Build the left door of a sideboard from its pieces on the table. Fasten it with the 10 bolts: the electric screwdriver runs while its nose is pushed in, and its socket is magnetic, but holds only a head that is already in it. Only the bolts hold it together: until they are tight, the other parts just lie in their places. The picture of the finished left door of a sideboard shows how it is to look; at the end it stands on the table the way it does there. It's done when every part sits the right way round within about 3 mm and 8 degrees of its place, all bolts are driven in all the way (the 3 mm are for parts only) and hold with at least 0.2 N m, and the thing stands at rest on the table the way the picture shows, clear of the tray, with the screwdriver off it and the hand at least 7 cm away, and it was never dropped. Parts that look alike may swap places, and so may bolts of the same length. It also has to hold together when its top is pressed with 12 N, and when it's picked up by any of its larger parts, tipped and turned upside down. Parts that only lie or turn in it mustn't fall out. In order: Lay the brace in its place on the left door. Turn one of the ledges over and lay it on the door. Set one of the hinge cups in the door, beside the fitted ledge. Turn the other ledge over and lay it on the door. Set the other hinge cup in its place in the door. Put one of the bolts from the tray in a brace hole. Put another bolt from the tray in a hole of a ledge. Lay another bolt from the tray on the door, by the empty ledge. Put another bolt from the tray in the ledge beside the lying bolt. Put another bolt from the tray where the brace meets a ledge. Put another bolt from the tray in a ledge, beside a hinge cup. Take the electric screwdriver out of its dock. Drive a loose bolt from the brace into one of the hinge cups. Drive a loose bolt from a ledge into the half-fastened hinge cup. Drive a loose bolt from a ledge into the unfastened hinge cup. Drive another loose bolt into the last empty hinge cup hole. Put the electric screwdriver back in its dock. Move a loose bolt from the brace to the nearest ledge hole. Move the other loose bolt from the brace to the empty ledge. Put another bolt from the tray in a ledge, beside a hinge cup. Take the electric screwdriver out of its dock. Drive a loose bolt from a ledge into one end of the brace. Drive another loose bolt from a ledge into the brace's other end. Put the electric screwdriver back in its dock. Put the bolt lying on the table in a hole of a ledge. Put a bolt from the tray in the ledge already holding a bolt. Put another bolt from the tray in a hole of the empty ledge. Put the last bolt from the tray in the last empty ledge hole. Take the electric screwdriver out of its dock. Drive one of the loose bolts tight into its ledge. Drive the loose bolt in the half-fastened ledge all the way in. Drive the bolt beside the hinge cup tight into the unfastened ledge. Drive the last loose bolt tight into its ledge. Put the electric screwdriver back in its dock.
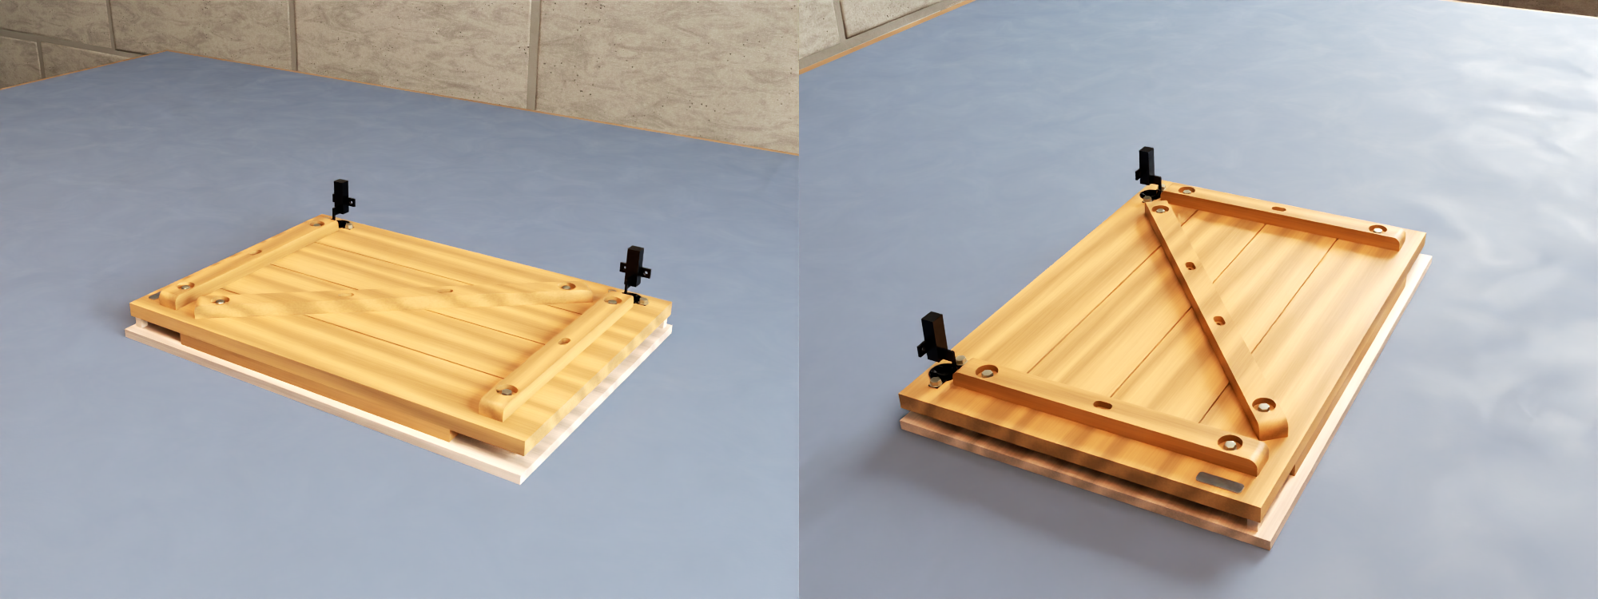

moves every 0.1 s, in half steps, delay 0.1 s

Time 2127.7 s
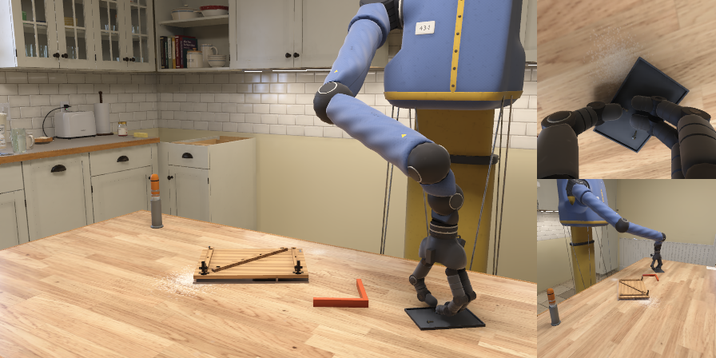C511 R599624512501600500557500418011t500482659i515516660m485516660e549508604

hold
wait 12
R503498501
R504500500
R506500499
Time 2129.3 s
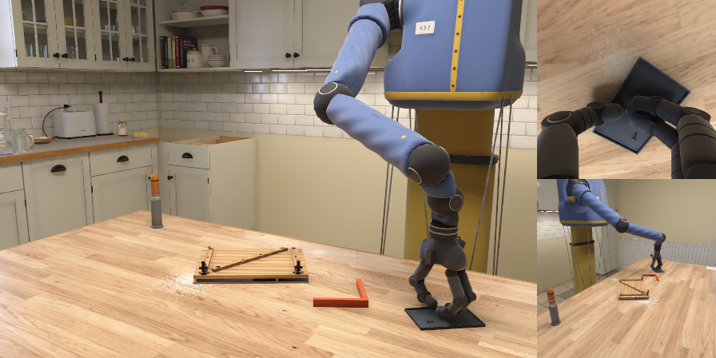C511 R599624512501600500557500418011t500482659i515516660m485516660e549508604

R505500502
R503500501
R503500501
R503500501
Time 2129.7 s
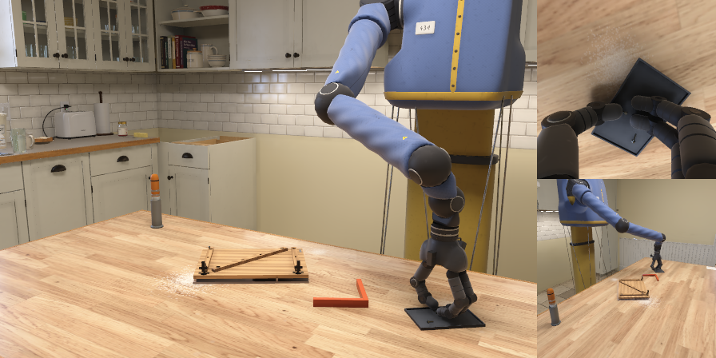C511 R599625512501600500557500418011t500482659i515516660m485516660e550509604

R503502501
hold
R503496501t500499501
hold
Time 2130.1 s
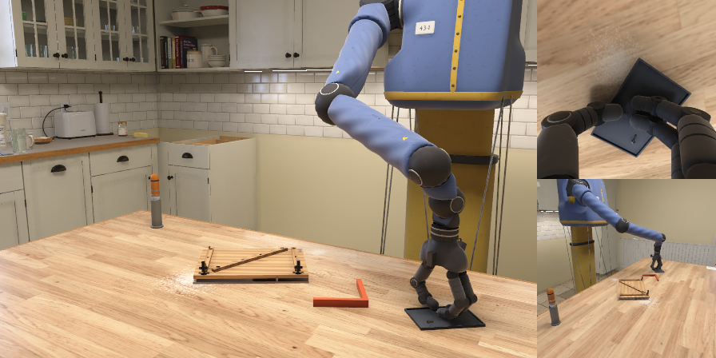C511 R599625512501600500557500418011t500483658i515516660m485516660e550509603

hold
hold
hold
hold
